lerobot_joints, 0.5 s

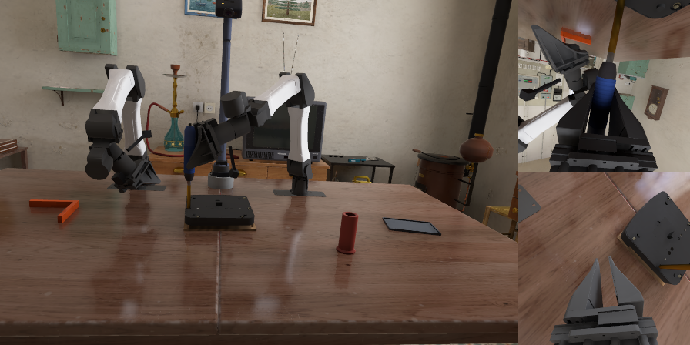R joints -2 17 110 77 56 17, 270 -201 85, -32 58 -75, 52 77 37, 18. L joints 43 10 107 -1 64 -13, 381 -90 165, 29 -87 -40, 95 31 0, 30. Camera 1360 -9 386, -97 11 -23, 10 99 7
{"right_j1.pos": -2.2, "right_j2.pos": 17.2, "right_j3.pos": 109.9, "right_j4.pos": 77.2, "right_j5.pos": 55.6, "right_j6.pos": 16.8, "right_grip.pos": 24, "left_j1.pos": 43.0, "left_j2.pos": 10.4, "left_j3.pos": 106.7, "left_j4.pos": -0.8, "left_j5.pos": 63.8, "left_j6.pos": -12.6, "left_grip.pos": 40}

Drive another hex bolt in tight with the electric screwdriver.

{"right_j1.pos": -2.2, "right_j2.pos": 17.2, "right_j3.pos": 109.9, "right_j4.pos": 77.2, "right_j5.pos": 55.6, "right_j6.pos": 16.8, "right_grip.pos": 24, "left_j1.pos": 49.2, "left_j2.pos": 7.5, "left_j3.pos": 111.1, "left_j4.pos": -5.2, "left_j5.pos": 85.2, "left_j6.pos": -2.7, "left_grip.pos": 27}
